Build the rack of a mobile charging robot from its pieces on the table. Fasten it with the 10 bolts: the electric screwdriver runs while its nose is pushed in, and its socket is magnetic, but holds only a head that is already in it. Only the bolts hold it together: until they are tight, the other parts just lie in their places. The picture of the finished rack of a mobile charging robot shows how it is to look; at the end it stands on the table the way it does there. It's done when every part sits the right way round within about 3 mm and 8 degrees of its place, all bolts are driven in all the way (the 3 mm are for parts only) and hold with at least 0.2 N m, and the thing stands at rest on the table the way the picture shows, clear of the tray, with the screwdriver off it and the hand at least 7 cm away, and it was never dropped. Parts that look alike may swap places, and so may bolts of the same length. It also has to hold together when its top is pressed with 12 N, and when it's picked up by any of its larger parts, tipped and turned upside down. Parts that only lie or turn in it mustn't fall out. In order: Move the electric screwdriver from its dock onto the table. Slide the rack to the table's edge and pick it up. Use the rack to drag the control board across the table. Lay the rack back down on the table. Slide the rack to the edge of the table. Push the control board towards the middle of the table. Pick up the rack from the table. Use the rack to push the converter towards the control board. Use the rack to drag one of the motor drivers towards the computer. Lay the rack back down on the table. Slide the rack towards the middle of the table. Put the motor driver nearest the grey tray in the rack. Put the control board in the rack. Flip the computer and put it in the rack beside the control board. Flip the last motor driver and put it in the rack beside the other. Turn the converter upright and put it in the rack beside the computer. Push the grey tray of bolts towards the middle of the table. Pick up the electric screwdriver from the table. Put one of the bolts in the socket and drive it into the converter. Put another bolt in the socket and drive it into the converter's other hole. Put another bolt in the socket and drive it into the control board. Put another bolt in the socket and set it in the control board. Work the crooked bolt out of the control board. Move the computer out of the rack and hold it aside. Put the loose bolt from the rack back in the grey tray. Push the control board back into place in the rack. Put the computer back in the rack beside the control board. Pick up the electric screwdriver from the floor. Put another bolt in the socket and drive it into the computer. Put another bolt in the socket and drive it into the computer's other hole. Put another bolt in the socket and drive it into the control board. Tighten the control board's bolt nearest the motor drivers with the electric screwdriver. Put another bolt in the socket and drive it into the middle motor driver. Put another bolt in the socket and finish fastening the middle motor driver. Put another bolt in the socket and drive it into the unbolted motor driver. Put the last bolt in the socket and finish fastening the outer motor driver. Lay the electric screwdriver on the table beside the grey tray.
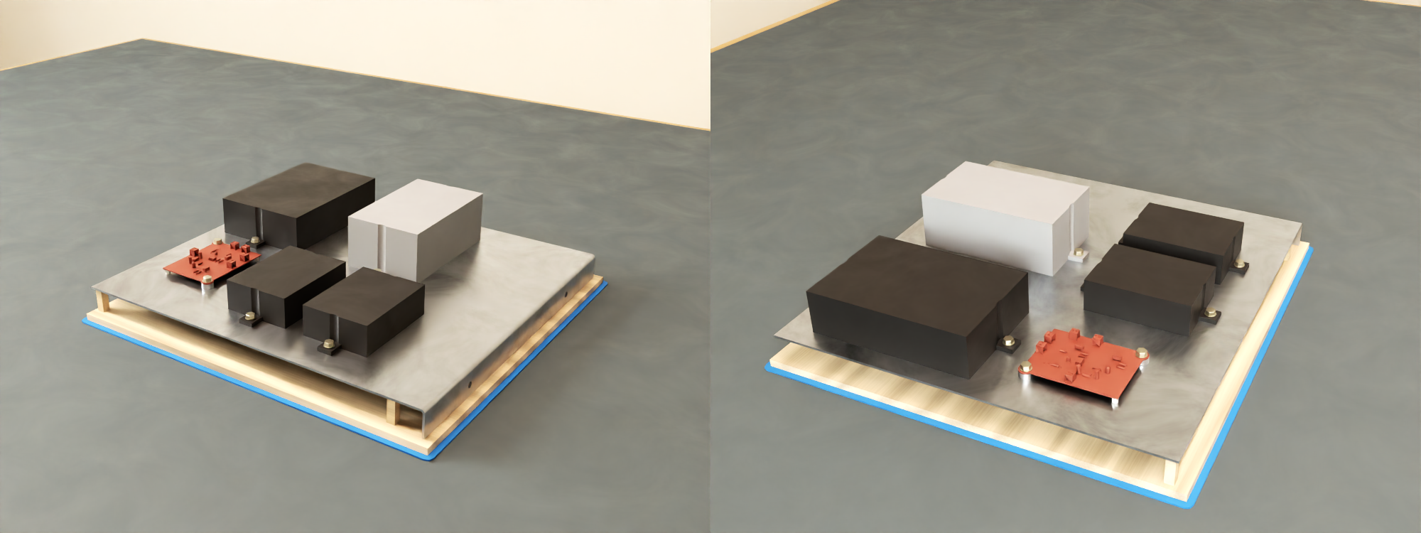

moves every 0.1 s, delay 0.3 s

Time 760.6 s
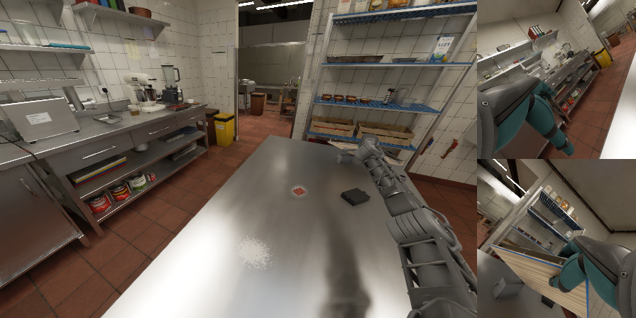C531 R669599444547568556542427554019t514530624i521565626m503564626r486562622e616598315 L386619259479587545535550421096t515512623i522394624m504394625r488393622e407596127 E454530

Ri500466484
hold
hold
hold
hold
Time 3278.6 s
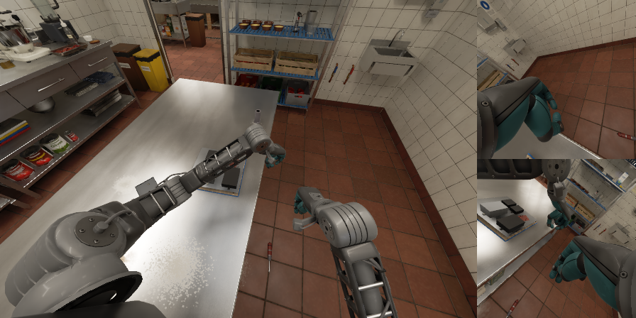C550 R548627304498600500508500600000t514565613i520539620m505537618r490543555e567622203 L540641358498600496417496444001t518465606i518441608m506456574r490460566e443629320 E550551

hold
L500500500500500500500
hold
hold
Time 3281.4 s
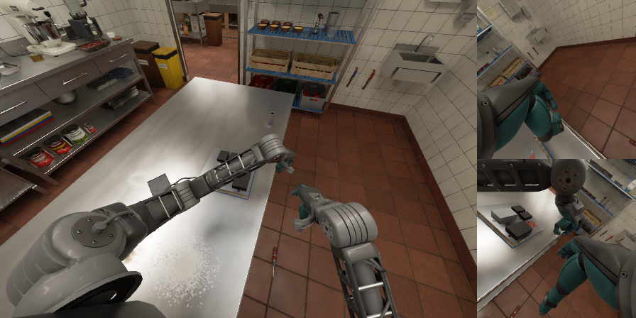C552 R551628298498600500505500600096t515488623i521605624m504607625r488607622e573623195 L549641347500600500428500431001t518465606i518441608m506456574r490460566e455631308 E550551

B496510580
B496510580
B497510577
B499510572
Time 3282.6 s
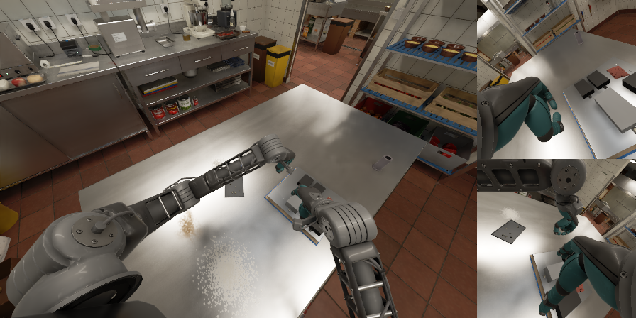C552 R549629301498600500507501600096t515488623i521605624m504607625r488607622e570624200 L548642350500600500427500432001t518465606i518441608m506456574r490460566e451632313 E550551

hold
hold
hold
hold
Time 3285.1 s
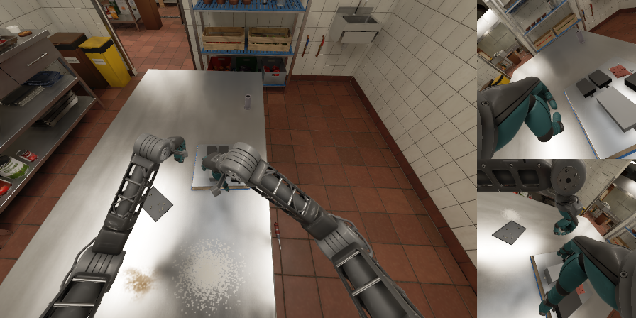C556 R479627311499600498430500571096t515488623i521605624m504607626r488607622e568623259 L441640342500600500503500400001t518465606i518441608m506456574r490460566e405630244 E500557

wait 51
R502502503500498500500t500501500m500499500r500499500e505497502
R505504507500494500500e513491505
R510508513501489500500i500499501m500498500r500499500e518489506
R515511519501485500500r500499500
R517514522500482500500t500502501m500498500r500498500
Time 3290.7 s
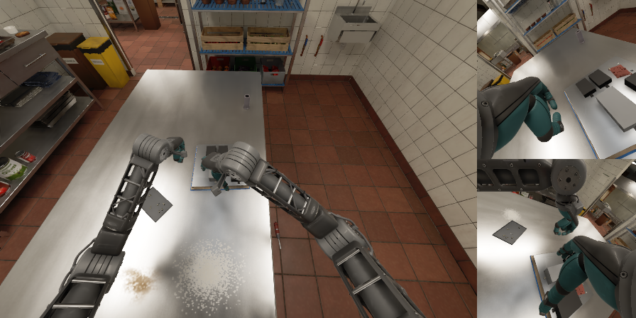C556 R478628311499600498428500569096t515488623i521605624m504606625r488606622e568622260 L440640342500600500504500400001t518465606i518441608m506456574r490460566e405630243 E500557

R517515524500481500500r500499500
R517516524501481500500t500502501i501500500m500498500r500499500
R518515524501481500500m500499500r500499500
R518514524501481500500t500504501r500498500
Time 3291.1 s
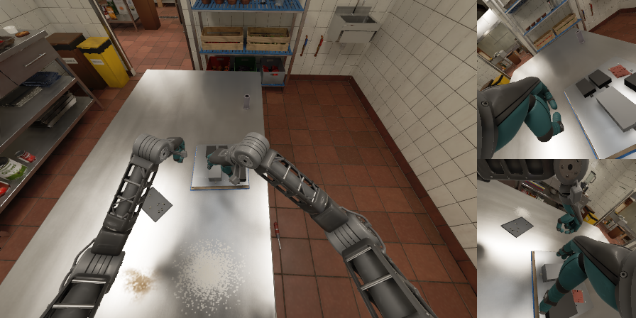C556 R484633319500600498414500551096t515490624i521603625m504604625r488604622e575619262 L440640342500600500504500400001t518465606i518441608m506456574r490460566e405630243 E500557

R518515523501481500500t500511503i499497501m500498501
R517516522501481500500t500519503i499492502m500495500r500498500
R515517520501481500500t500526502i499487502m500492500
R513520517500484500500t500518501i500491502m500494500
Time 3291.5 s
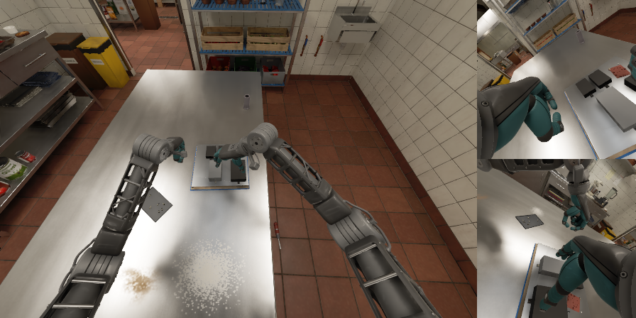C556 R492639329500600499403500526094t515493625i521601626m504603625r488603622e576616264 L440640342500600500504500400001t518465606i518441608m506456574r490460566e405630243 E500557

R511525514500489499500t500483497i501508498m500503500
R508529509501494499500
R503527504501497500500
R501520501
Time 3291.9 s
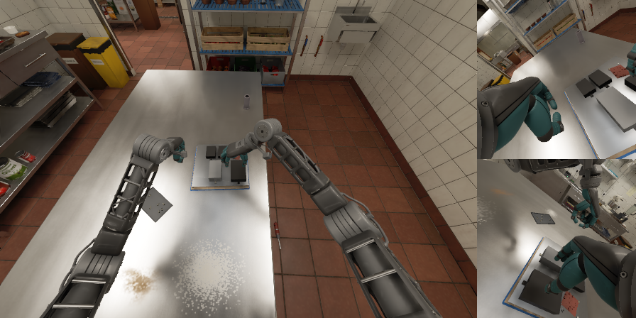C556 R498647336500600500400500502061t515517627i521590628m504596626r488601622e573612267 L440640342500600500504500400001t518465606i518441608m506456574r490460566e405630243 E500557

R500509500i500503499
hold
R500500500
hold
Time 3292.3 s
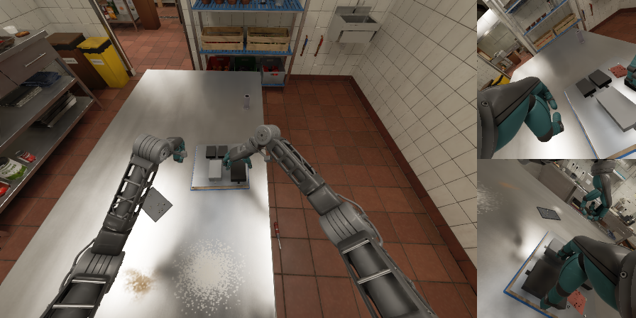C556 R499656338500600500400500498091t515493624i521598627m504601626r488601622e570613267 L440640342500600500504500400001t518465606i518441608m506456574r490460566e405630243 E500557

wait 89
R500501500
R500506501
R500514503
R500518503
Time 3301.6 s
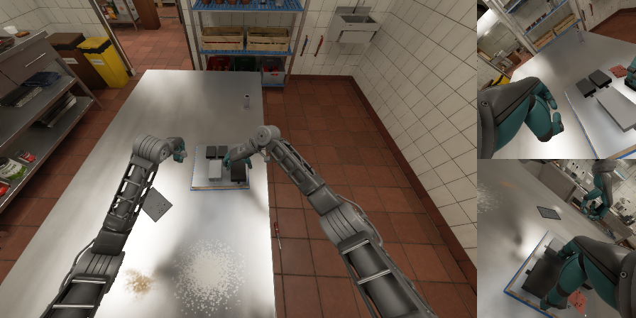C556 R499656338500600500400500498091t515493624i521597627m504601626r488601622e570613266 L440640342500600500504500400001t518465606i518441608m506456574r490460566e405630243 E500557

R500519503
R500518503
R499517503
R499511502
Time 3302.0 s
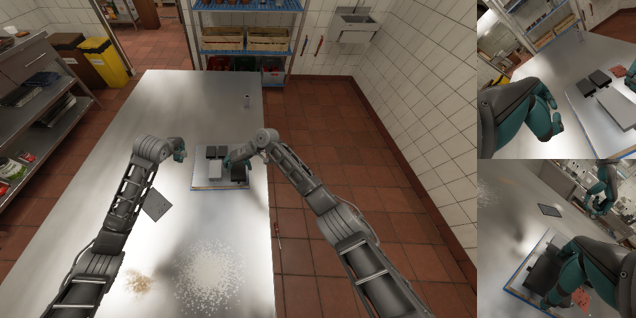C556 R499662339500600500400500498091t515493624i521597627m504601626r488601622e568614266 L440640342500600500504500400001t518465606i518441608m506456574r490460566e405630243 E500557

hold
hold
hold
hold
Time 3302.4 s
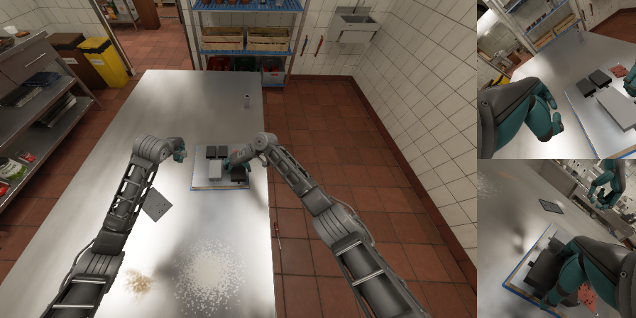C556 R499668340500600500400500498091t515493624i521597627m504601626r488601622e566615266 L440640342500600500504500400001t518465606i518441608m506456574r490460566e405630243 E500557

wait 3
Rt500512500i500495499m500489500r500488500
hold
Rt500511500i500494499m500489500r500489500
Rt500503500i500493499
Ri500497500m500500499r499500500
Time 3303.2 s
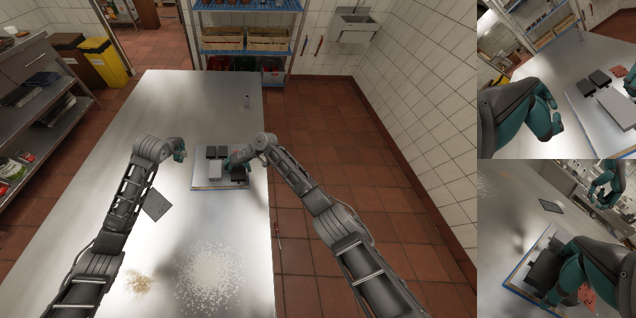C556 R499668340500600500400500498087t515495625i521597627m504599626r488598622e566615266 L440640342500600500504500400001t518465606i518441608m506456574r490460566e405630243 E500557

Rt500518499i500495500m500496499r500498500
R501500500t502537495i499485500m500490499r500496500
Rt503549488i499475498m500485498r500493500
Rt503545488i499475498r500492500
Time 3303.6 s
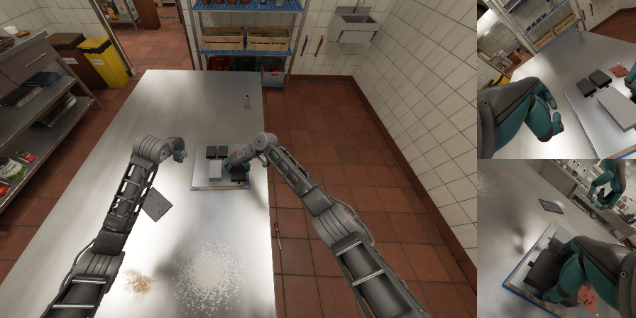C556 R499668340500600500400500498070t515505625i521589626m504589625r487589622e566615266 L440640342500600500504500400001t518465606i518441608m506456574r490460566e405630243 E500557

Rt503542488i500476497m501484498r500494500
Rt502536491i500480498m501486498
Rt501528494i500485499m501489499r501496500
Rt500520497i500491500m500492500r500497500
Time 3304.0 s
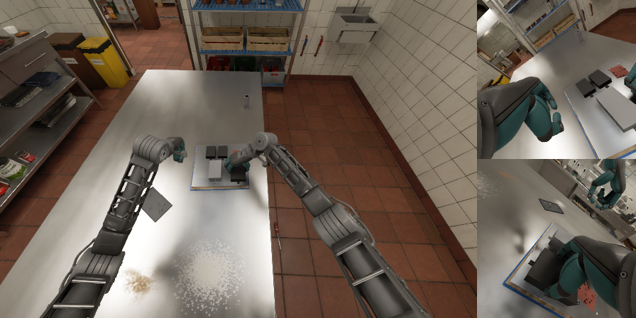C556 R499667340500600500400500497061t515512625i520587626m504588625r487588622e566615266 L440640342500600500504500400001t518465606i518441608m506456574r490460566e405630243 E500557

Rt500512499i500495500m500495500r500499500
Rt500509499i500497500m500496500
Rt500507500i500499500m500497500
Rt500507500r500500499
R500498500t500513499i500496500m500495499r500499500
R500497500t501522497i500491500m500493499r500498500
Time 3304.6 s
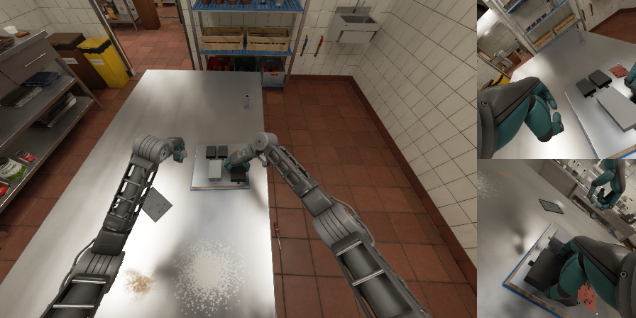C556 R499667340500600500400500498063t515510624i521587626m504587625r487588622e566615266 L440640342500600500504500400001t518465606i518441608m506456574r490460566e405630243 E500557

R500496500t502533494i500484499m500489499r500496500
R499496499
R499496497t501529495i500485499
R500497495t500525496i500487499m501490498
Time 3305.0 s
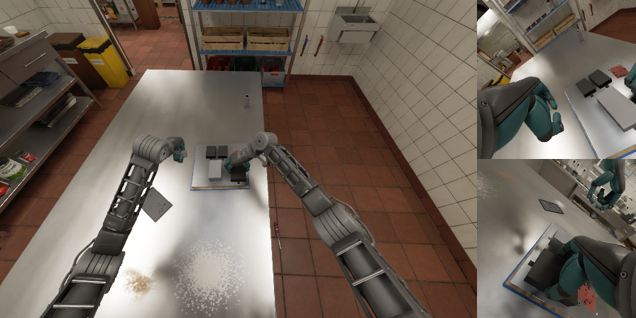C556 R499667340500600500400500498062t515510624i521587626m504588625r487589622e566615266 L440640342500600500504500400001t518465606i518441608m506456574r490460566e405630243 E500557

R501498494t500520497i500490500m501492499r501497500
R500498493t500516498i500493500m501493499r501498500
R500499494t499512499i500495500m500495499
R500499494t499510499i500496500r500499500
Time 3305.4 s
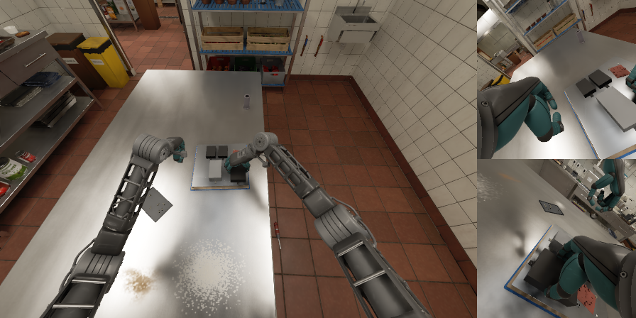C556 R499666338500600500400500498061t516510625i521587626m504587625r487588621e567615266 L440640342500600500504500400001t518465606i518441608m506456574r490460566e405630243 E500557

R501499494
R500499494t500514499i500494500
Rt500520498i500491500m500493500r500498500
Rt500521498
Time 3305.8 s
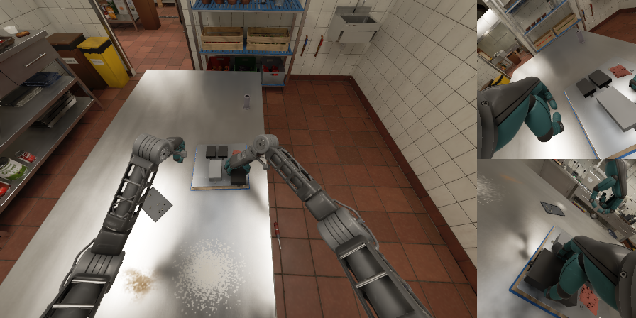C556 R499666336500600500400500498063t516510624i521587626m504587625r488588621e570617264 L440640342500600500504500400001t518465606i518441608m506456574r490460566e405630243 E500557

Rm500492499
Rt500519498
hold
Rt500518498
hold
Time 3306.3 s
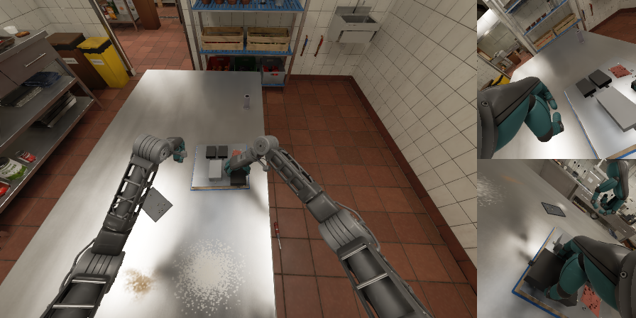C556 R499666335500600500400500498062t516510624i521587626m504587625r488588621e571618263 L440640342500600500504500400001t518465606i518441608m506456574r490460566e405630243 E500557

hold
Rm501493499
hold
hold
Rt499518498
hold
hold
Rt500518498
hold
hold
hold
hold
hold
hold
Rm500492499
hold
hold
hold
hold
hold
hold
hold
Ri499492500
hold
hold
Ri500491500
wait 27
R500497496
R501494486
R501492477
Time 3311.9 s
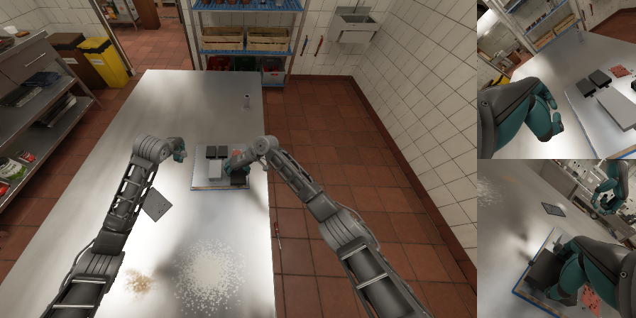C556 R499666335500600500400500498062t515510624i521587626m504587625r488589621e571618263 L440640342500600500504500400001t518465606i518441608m506456574r490460566e405630243 E500557

R501493471
R501494469e522509486
R501496466
R501497465
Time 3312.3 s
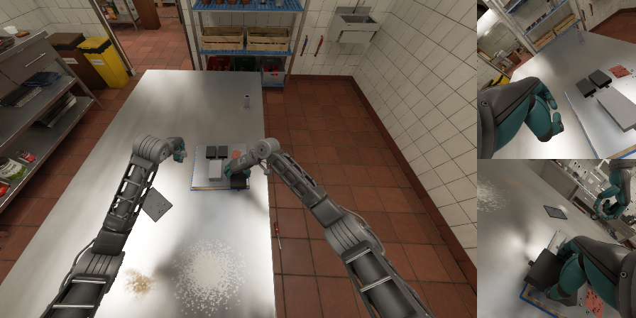C556 R499664328500600501400500498062t515510624i521587626m504587625r488589621e575620261 L440640342500600500504500400001t518465606i518441608m506456574r490460566e405630243 E500557

R500499464
R500500465
R501500465
R501500465
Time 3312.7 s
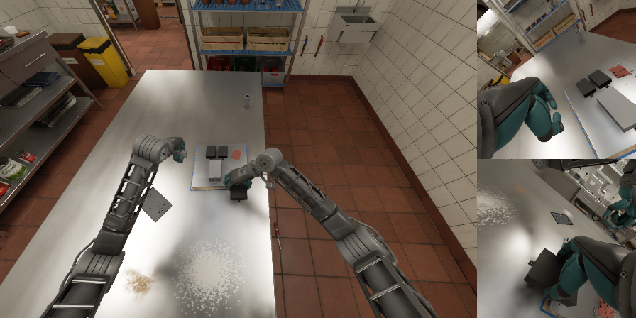C556 R500662314500600501400500498062t515510624i521587626m504587625r488589621e583624254 L440640342500600500504500400001t518465606i518441608m506456574r490460566e405630243 E500557

R500500464
R500502467
R500506473
R500511482
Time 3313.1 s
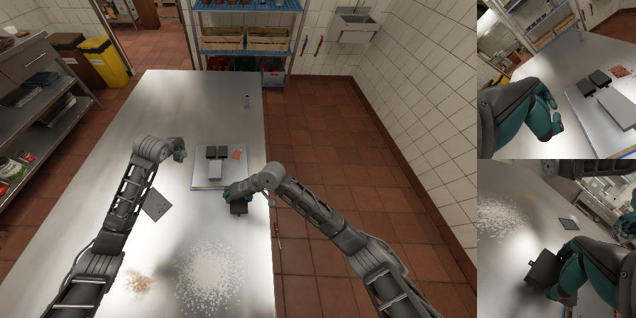C556 R500662299500600501400500498062t515510624i521587626m504587625r488589621e590628247 L440640342500600500504500400001t518465606i518441608m506456574r490460566e405630243 E500557

R500515490
R500516497
R500517499
R500513500
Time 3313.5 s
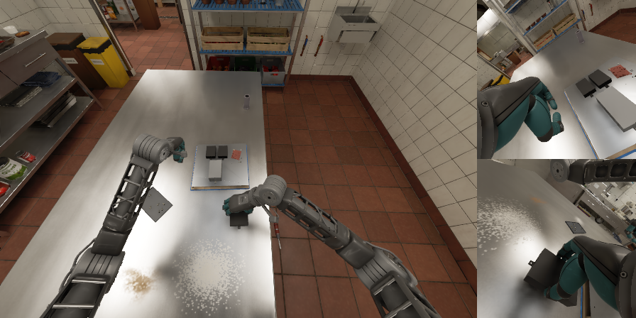C556 R500666289500600501400500498062t515510624i521587626m504587625r488589621e595631241 L440640342500600500504500400001t518465606i518441608m506456574r490460566e405630243 E500557

R500507500
hold
hold
Rm500492498
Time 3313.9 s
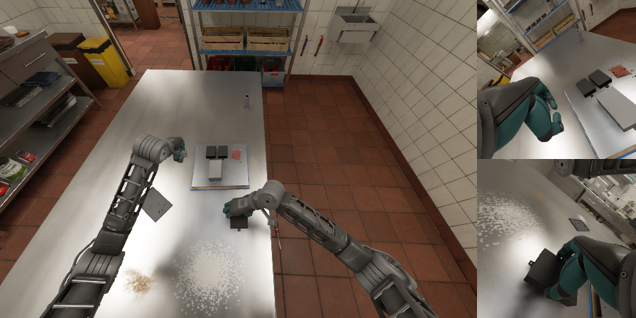C556 R500672289500600500400500498062t515510624i521587626m504587625r488589621e594632238 L440640342500600500504500400001t518465606i518441608m506456574r490460566e405630243 E500557

hold
hold
hold
hold
hold
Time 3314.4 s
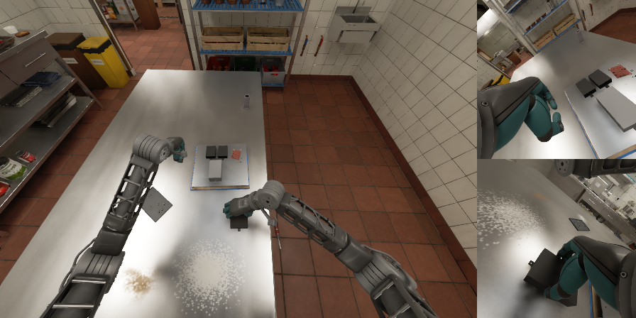C556 R500672289500600500400500498062t515510624i521587626m504587625r488588621e594632238 L440640342500600500504500400001t518465606i518441608m506456574r490460566e405630243 E500557

hold
L501500501
L509502502501501499500
L518504505501502498500
L531508508502503496500
L540510511503504494500
L547512512503505494500
L548511513503506494500
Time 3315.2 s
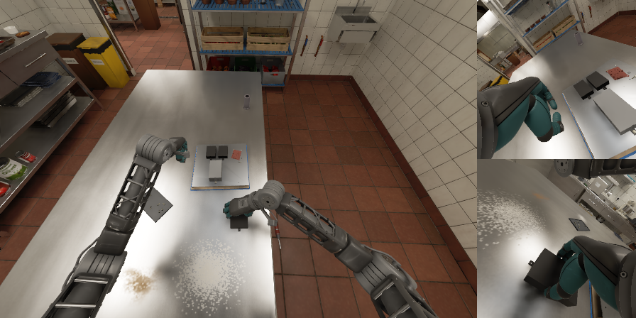C556 R500672289500600500400500498062t515510624i521587626m504587625r488588621e594632238 L444641343501600501502501400001t518465606i518441608m506456574r490460566e406631244 E500557

L548511513504506493500
L547512514504505493500
L548512514504505493500e518497510
L548512514503505493500e507490515
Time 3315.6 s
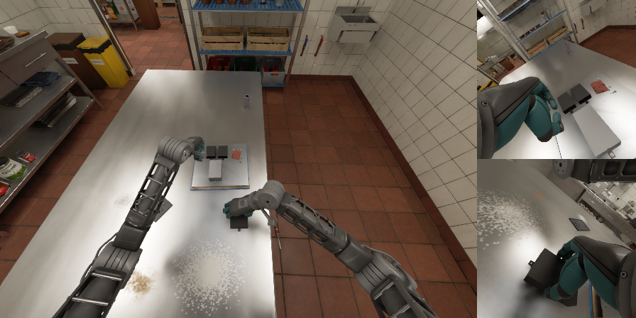C556 R500672289500600500400500498062t515510624i521587626m504587625r488588621e594632238 L462645347509599504496504400001t518465606i518441608m506456574r490460566e416632247 E500557

L544514513504505493500e503488515
L539519512504505494500e503489513
L529525508502504495500
L518529505
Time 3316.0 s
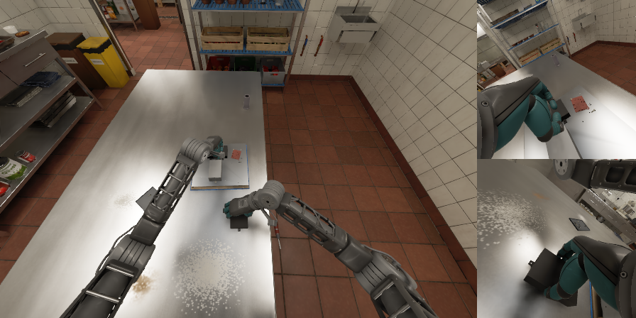C556 R500672289500600500400500498062t515510624i521587626m504587625r488588621e594632238 L482650353520598507489510401001t518465606i518441608m506456574r490460566e423631251 E500557

L508528502
L503523500501500500500
L499514500
hold
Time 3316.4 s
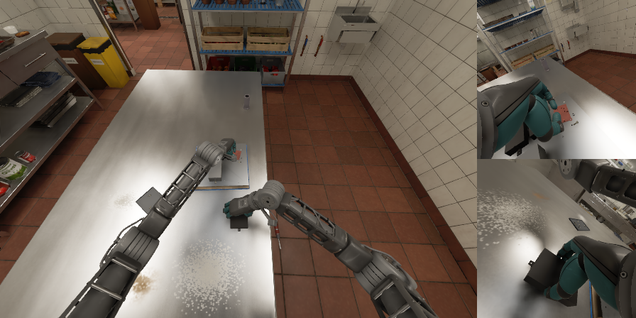C556 R500672289500600500400500498062t515510624i521587626m504587625r488588621e594632238 L495659357526596509485513402001t518465606i518441608m506456574r490460566e426628255 E500557

hold
hold
hold
hold
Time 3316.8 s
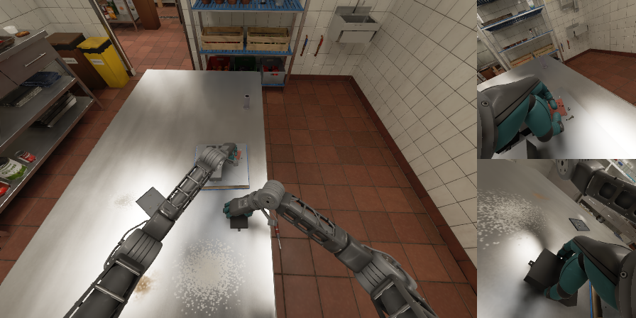C556 R500672289500600500400500498062t515510624i521587626m504587625r488588621e594632238 L496666357526596510485514402001t518465606i518441608m506456574r490460566e428630254 E500557

hold
hold
hold
hold
hold
hold
hold
hold
hold
hold
hold
hold
hold
hold
hold
hold
Rm501492499
hold
hold
hold
hold
hold
hold
hold
hold
hold
hold
hold
Rm500492499
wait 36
L501501500
L505506498500497500500
L509512496500494500500
L511516495500493500500e511505495
L511516496500493500500
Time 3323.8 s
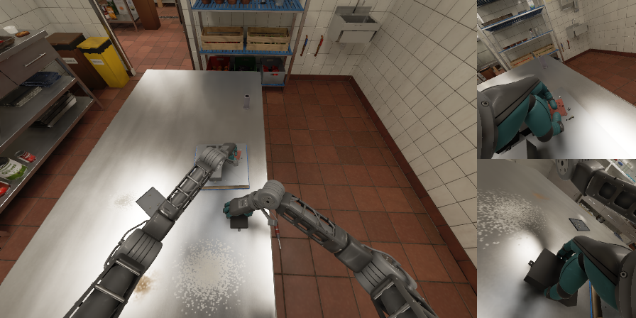C556 R500672289500600500400500498062t515510624i521587626m504587625r488588621e594632238 L496666357526596510485514402001t518465606i518441608m506456574r490460566e428630253 E500557

L507514498
L503512499
L500507500
hold
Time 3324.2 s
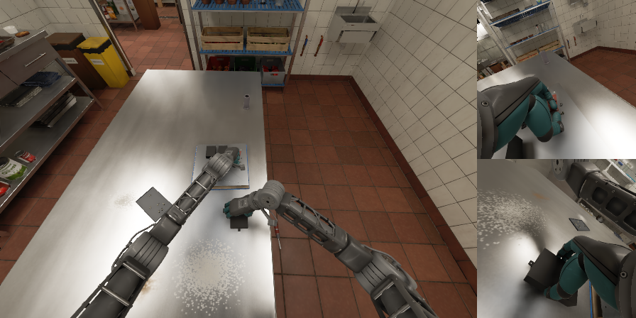C556 R500672289500600500400500498062t515510624i521587626m504587625r488588621e594632238 L500673355525596512494514401001t518465606i518441608m506456574r490460566e432632252 E500557

hold
hold
hold
hold
hold
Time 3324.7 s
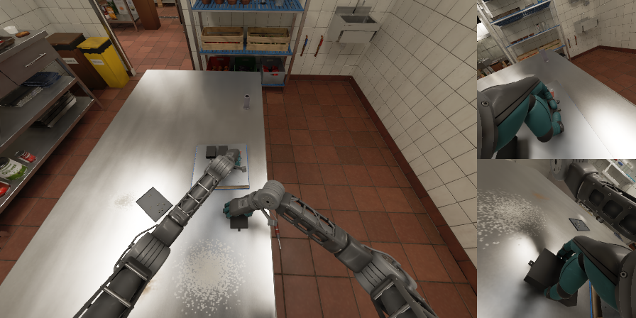C556 R500672289500600500400500498062t515510624i521587626m504587625r488588621e594632238 L500675355525596512495514401001t518465606i518441608m506456574r490460566e433632251 E500557

Lt499499501i500503500
Lt500496501i501505500
L500500500i501505500
L499500501t500497500i501505499
Lt500498500i500504500
Lt500497500i500503500
Lt500501500i500501500
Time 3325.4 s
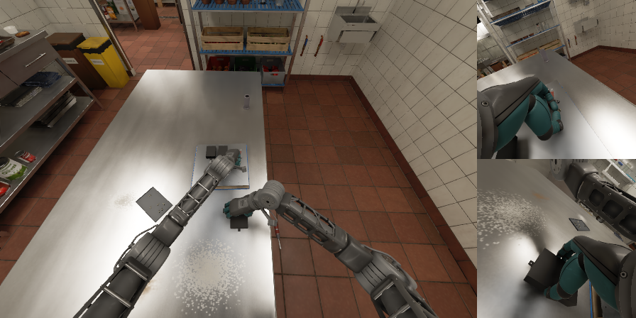C556 R500672289500600500400500498062t515510624i521587626m504587625r488588621e594632238 L500675355525596512495514401000t518462607i519446608m506456574r490460566e433632251 E500557

L500500500t500498498i501503498m500500499
Lt500496496i501505496m500500497r500500497
Lt501494496i501506496
Lm500500497r500500497
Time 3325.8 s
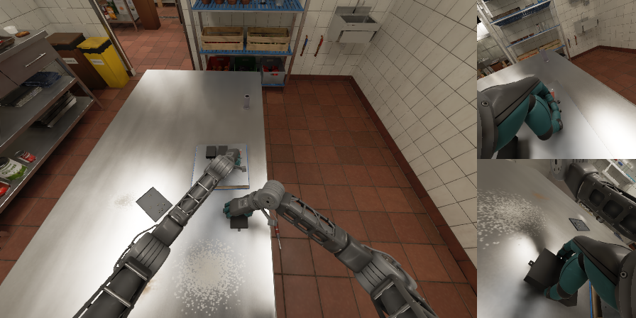C556 R500672289500600500400500498062t515510624i521587626m504587625r488588621e594632238 L500675355525596512495514401000t518461607i519448609m506456574r490460566e433632251 E500557

L500498500m500500497r500500497
L500495500m500500497r500500497
L500491500m500500497r500500497
L500489501m500500497r500499497
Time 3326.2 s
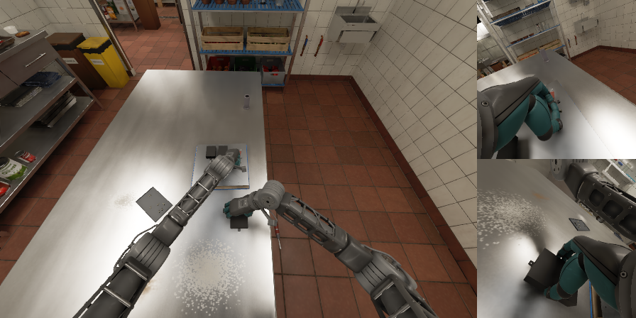C556 R500672289500600500400500498062t515510624i521587626m504587625r488588621e594632238 L500675355525596512495514401000t518460605i519450607m506456570r490460562e433632251 E500557

L500491501m500500497r500499497
Lm500500497
Lm500500497r500499498
Lm500499498
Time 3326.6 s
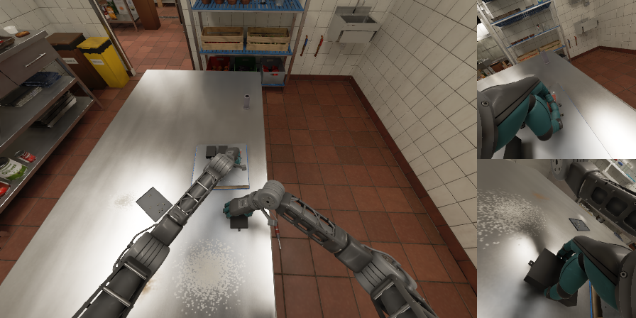C556 R500672289500600500400500498062t515510624i521587626m504587625r488588621e594632238 L500671355525596512495514401000t518460605i519450607m506456567r490459558e433632251 E500557

Lr500499499
Lm500499499r499498499
hold
Lr500499500
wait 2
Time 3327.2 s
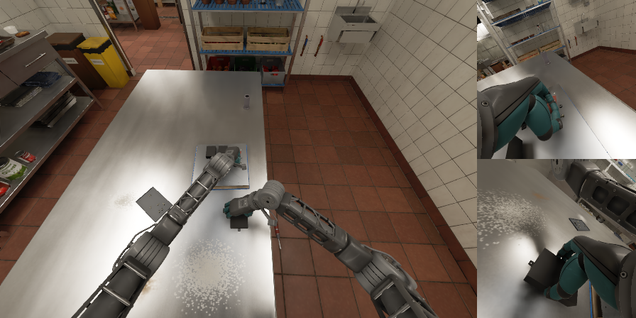C556 R500672289500600500400500498062t515510624i521587626m504587625r488588621e594632238 L500671355525596512495514401000t518460605i519450607m506455562r490456556e433632251 E500557

hold
hold
hold
Ri499491500
hold
hold
hold
hold
L500500500
Ri500491500
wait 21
L497497500t500496498i500503498m500500502r500501501
L492492500t500498500i500499500m500501506r500502505
L489489501t500504501i499492501m500500507r500502507
L489489501t500505501i499492501m500501505r500500507
L493492500r500501505
Lm500500502r500501504
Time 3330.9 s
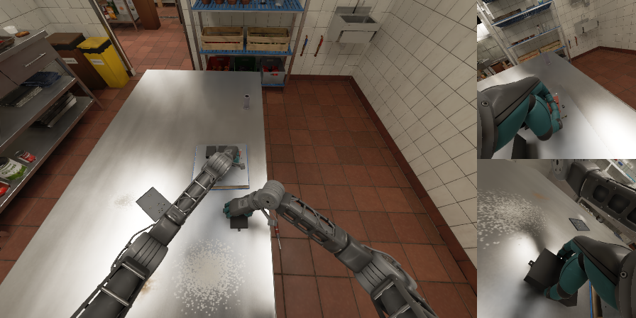C556 R500672289500600500400500498062t515510624i521587626m504587625r488588621e594632238 L498669355525596512495514401000t518460606i519448607m506456566r490458559e431632251 E500557

Lm500500502
Lm500500502
L500499501m500500502
Lm500500502
